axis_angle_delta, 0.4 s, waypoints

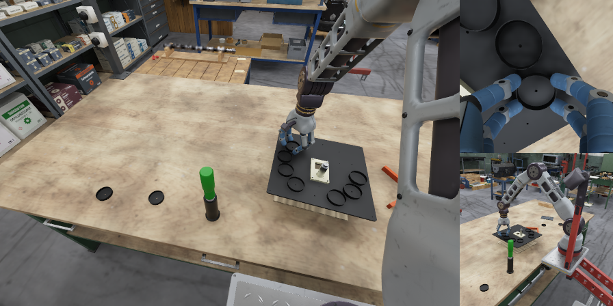R 833 81 100, 0 0 -100, 67 74 0, 35, tips 19 -26 146, 18 25 146, -18 25 146, -18 -26 146. Base. Head 12 48. Camera 291 206 614, 66 14 -74, 20 -98 0

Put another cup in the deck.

position: 0.0 0.0 0.0; rotation: 0.99 -0.13 -0.07 0.1; gripper: 4.4; thumb: 0.0 -0.5 0.0; index: 0.0 0.5 0.0; middle: 0.0 0.5 0.0; ring: 0.0 -0.5 0.0
